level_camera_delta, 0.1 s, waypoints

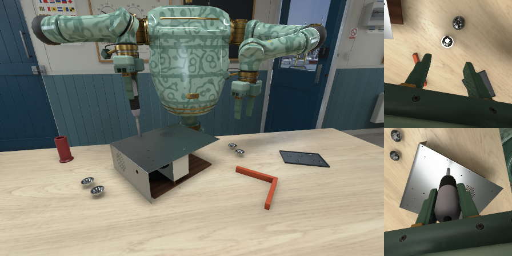R -200 106 608, 2 100 -3, 10 3 99, 31. L 189 188 644, -2 100 4, 81 0 58, 54. Base. Camera 364, 0 35 94, 100 1 0

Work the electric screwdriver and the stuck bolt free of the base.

R499498497500480500491 L500501499500500500500 B500500501
